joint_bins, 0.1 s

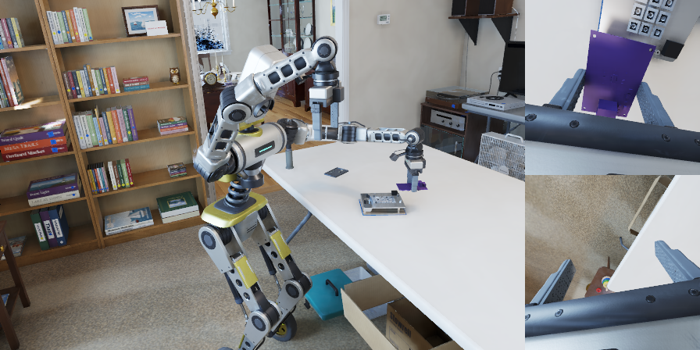R joints 144 12 -127 43 -38 115 -163, 469 -171 1277, 0 1 -100, -14 99 1, 110. L joints 69 57 -60 66 -105 96 -143, 507 454 878, 0 0 -100, -52 85 0, 70. Torso joints 365. Base. Camera 1004 -1105 1580, -59 72 -37, 79 61 -8

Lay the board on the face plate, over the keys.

128 130 128 130 128 128 129 255 129 125 127 126 127 128 127 151 128 128 128 138
